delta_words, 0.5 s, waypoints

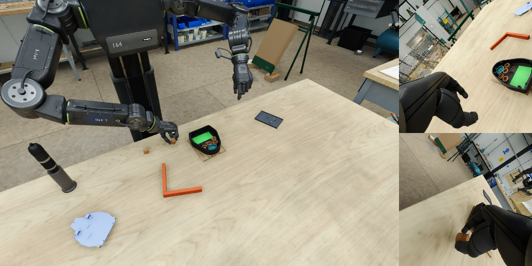R -119 590 566, 19 97 -12, 81 -9 58, 8, tips 13 25 105, 13 54 105, 6 37 56, -9 35 50, -18 34 45. L 145 435 666, 0 100 1, -16 -1 99, 18, tips 13 -18 104, 12 -61 105, 5 -37 62, -8 -34 56, -18 -33 50. Base. Camera 617, -1 70 72, 100 1 0

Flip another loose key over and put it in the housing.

R up 1 near 1 tipaway 18 cw 11 tipleft 9 close 8t501506498i500494498m500500501r500500500l500500500 L right 0 close 1t500500500i500500500m500500500r500500500l500500500 B500500500
